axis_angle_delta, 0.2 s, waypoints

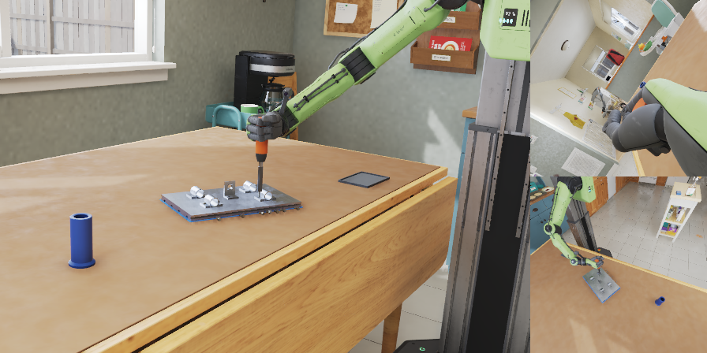R 457 -425 209, 56 83 4, 83 -56 -2, 0, tips 35 64 102, 20 38 68, 6 38 67, -10 34 61. Base. Camera 1667 365 466, -81 -54 -25, -57 82 5

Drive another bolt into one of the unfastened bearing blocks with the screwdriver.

position: -0.1 0.1 -0.3; rotation: -0.76 -0.13 -0.64 0.5; thumb: -0.1 0.1 0.0; index: 0.2 0.9 -1.0; middle: 0.0 0.9 -0.9; ring: 0.0 0.8 -0.7
base: 0.0 0.0 0.0
